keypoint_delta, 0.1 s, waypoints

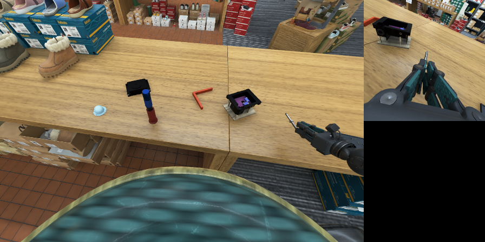R 527 554 365, -15 49 86, 99 0 17, 5. Base. Camera 653, 0 81 59, 100 0 0

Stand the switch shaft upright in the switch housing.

R500492501504501501494501499 B500500500
